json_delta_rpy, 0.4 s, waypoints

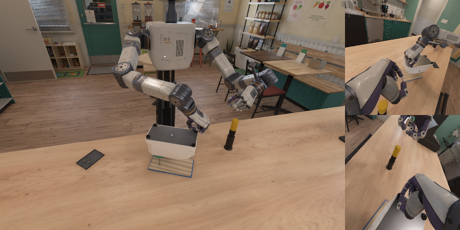R 625 -13 197, -14 -6 -99, 26 96 -10, 0, tips 18 35 106, 19 51 107, 7 45 64, -10 42 57, -21 41 52. L 570 156 290, -38 -66 -64, -87 50 0, 6, tips 18 -32 106, 18 -62 107, 6 -43 74, -10 -40 66, -21 -39 59. Base. Camera 1192 -284 687, -81 22 -55, 25 97 2

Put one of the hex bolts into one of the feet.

{"right": {"position": {"x": 0.1, "y": 0.0, "z": 0.0}, "grip": 0.11, "thumb": {"thumb_x": 0.6, "thumb_y": -8.7, "thumb_z": 1.1}, "index": {"index_x": -1.1, "index_y": 13.7, "index_z": 0.5}, "middle": {"middle_x": 0.0, "middle_y": 0.0, "middle_z": 2.0}, "ring": {"ring_x": 0.0, "ring_y": 0.0, "ring_z": 2.0}, "little": {"little_x": 0.0, "little_y": 0.0, "little_z": 2.0}}, "left": {"position": {"x": 0.1, "y": 0.0, "z": 0.0}, "grip": 0.07, "thumb": {"thumb_x": 0.0, "thumb_y": 0.7, "thumb_z": 0.5}, "index": {"index_x": -0.1, "index_y": 0.1, "index_z": -0.1}, "middle": {"middle_x": -0.1, "middle_y": -0.1, "middle_z": 0.2}, "ring": {"ring_x": 0.0, "ring_y": 0.1, "ring_z": 0.0}, "little": {"little_x": 0.1, "little_y": 0.0, "little_z": 0.1}}}
